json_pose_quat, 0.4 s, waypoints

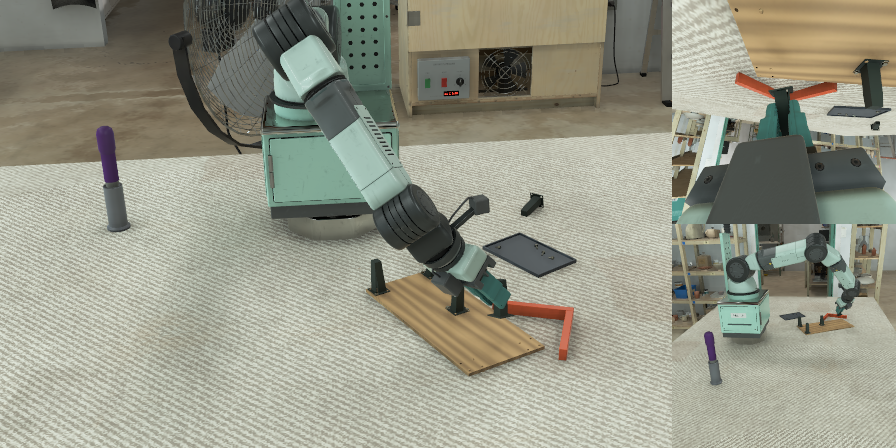R 499 240 88, -24 63 -74, -81 -55 -21, 15. Camera 1819 -7 840, -91 0 -42, 3 100 -4
{"arm": {"position": [0.499, 0.240, 0.088], "rotation": [0.249, -0.843, 0.402, 0.258], "gripper": 0.015}}

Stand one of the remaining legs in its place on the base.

{"arm": {"position": [0.568, 0.181, 0.090], "rotation": [0.224, -0.789, 0.452, 0.351], "gripper": 0.000}}
